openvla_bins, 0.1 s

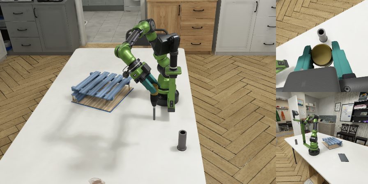R 77 -17 1260, 67 74 12, -40 49 -77, 36. Camera 971, -3 -85 -52

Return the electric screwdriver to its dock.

145 132 122 127 120 121 0
